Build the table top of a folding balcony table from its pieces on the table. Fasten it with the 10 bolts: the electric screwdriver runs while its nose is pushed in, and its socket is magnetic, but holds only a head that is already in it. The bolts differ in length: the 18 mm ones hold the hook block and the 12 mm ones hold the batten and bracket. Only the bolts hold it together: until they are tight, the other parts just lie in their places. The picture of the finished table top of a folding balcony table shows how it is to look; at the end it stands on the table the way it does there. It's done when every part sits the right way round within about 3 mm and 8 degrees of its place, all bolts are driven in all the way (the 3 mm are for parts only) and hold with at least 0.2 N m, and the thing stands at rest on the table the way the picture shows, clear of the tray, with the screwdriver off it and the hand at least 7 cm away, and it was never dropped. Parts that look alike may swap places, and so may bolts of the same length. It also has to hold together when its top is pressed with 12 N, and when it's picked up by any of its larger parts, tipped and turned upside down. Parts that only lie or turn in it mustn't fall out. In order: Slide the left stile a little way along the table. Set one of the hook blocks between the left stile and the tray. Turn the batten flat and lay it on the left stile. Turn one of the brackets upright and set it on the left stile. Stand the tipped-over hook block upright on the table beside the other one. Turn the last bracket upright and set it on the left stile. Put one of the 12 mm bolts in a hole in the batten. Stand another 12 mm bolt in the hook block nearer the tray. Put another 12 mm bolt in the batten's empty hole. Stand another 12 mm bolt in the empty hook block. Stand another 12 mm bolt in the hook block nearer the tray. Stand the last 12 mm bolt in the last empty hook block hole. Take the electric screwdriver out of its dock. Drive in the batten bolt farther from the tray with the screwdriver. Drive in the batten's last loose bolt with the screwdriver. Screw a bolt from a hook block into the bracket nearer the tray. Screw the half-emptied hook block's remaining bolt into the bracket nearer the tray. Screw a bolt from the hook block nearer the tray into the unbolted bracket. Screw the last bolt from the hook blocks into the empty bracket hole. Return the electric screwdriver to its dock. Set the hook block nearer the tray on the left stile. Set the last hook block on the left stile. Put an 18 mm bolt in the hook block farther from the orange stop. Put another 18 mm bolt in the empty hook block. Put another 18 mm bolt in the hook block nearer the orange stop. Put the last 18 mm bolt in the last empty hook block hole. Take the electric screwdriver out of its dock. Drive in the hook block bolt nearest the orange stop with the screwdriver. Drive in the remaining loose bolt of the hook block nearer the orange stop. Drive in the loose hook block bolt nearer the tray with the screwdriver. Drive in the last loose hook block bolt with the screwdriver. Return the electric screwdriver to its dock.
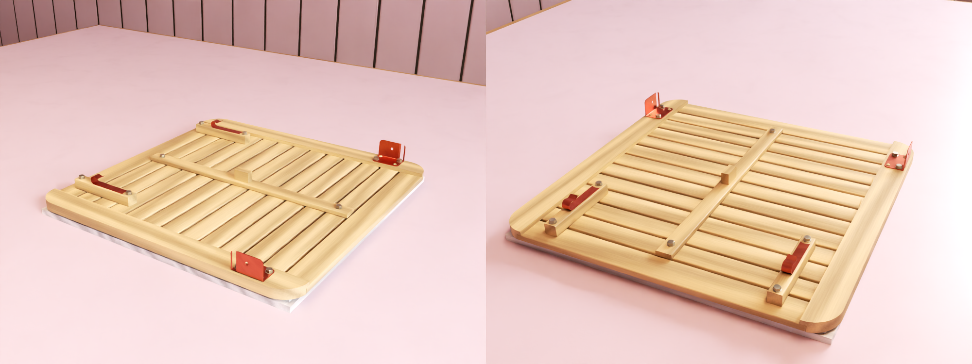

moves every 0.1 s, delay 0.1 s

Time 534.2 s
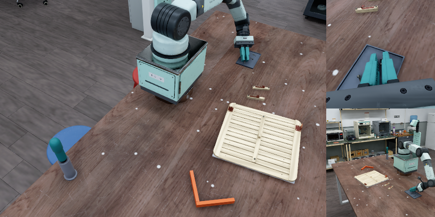C546 R611718548502554416400500498012e568628559

R500503500
R500500500
hold
hold
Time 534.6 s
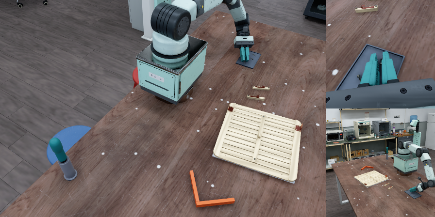C546 R611718548502554416400500498012e568629559

hold
hold
R500500500500500500497
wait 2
R500500500500500500497
hold
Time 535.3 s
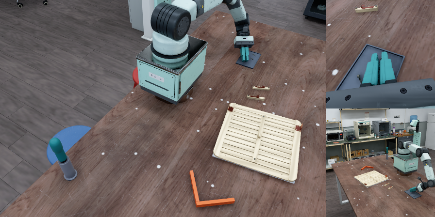C546 R611718548502554416400500498007e568629559

hold
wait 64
R500498499
R500489498500501498500
R500480496501503495500
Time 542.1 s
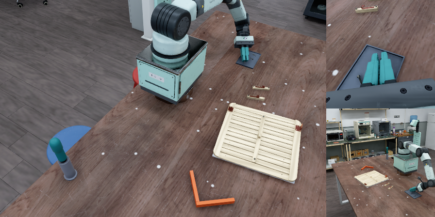C546 R611717547502554416400500498006e568628559

R501478489504509487500
R502482482506515480500
R502486477506518476500
R502490476507519475500
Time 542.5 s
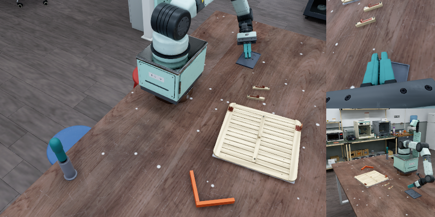C546 R612709542501559419404523515006e567615559

R503492476507520476500
R503493476507521476500
R503495476506521476500
R503496476506522476500
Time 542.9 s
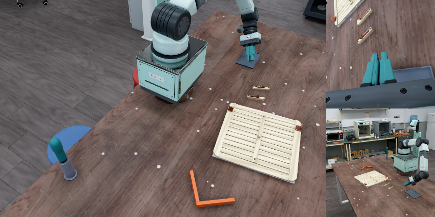C546 R613706531501566425427552545006e566604557

R502496475507523476500
R502497475507523477500
R503498476506523479500
R503498475506524479500
